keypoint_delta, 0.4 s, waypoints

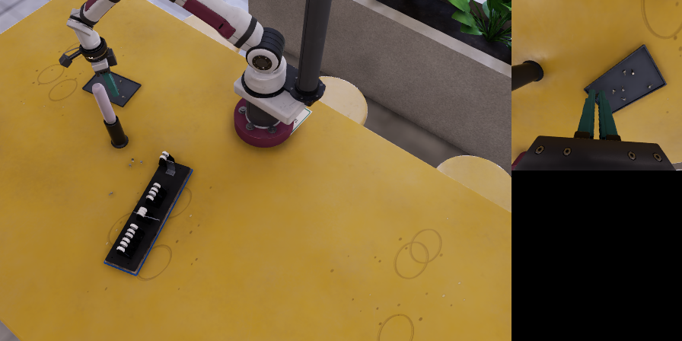R -405 1072 920, 9 99 -5, -31 7 95, 6. Camera 1875, 0 85 52, 100 0 0

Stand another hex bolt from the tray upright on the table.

R547442472539469430533483410
